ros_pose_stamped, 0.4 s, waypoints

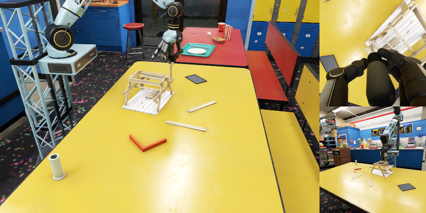R 689 120 244, -6 -1 -100, -90 -44 6, 24, tips 0 -21 175, 30 19 177, 0 26 178, -30 107 171. Base. Camera 826 -1326 729, -12 86 -49, 99 14 -1
pose: {position: {x: 0.6894, y: 0.1198, z: 0.2439}, orientation: {x: 0.848, y: -0.529, z: -0.025, w: 0.019}}
gripper: {position: 0.0238}
thumb: {thumb_x: 0.0000, thumb_y: -0.0206, thumb_z: 0.1754}
index: {index_x: 0.0303, index_y: 0.0192, index_z: 0.1769}
middle: {middle_x: 0.0000, middle_y: 0.0264, middle_z: 0.1779}
ring: {ring_x: -0.0303, ring_y: 0.1075, ring_z: 0.1707}
base: {forward: 0.0000, left: 0.0000, turn_left: 0.000}

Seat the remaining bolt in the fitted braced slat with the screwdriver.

pose: {position: {x: 0.6892, y: 0.1198, z: 0.2457}, orientation: {x: 0.848, y: -0.529, z: -0.025, w: 0.020}}
gripper: {position: 0.0091}
thumb: {thumb_x: 0.0000, thumb_y: 0.0037, thumb_z: 0.1651}
index: {index_x: 0.0303, index_y: 0.0011, index_z: 0.1699}
middle: {middle_x: 0.0000, middle_y: 0.0056, middle_z: 0.1706}
ring: {ring_x: -0.0303, ring_y: 0.1077, ring_z: 0.1706}
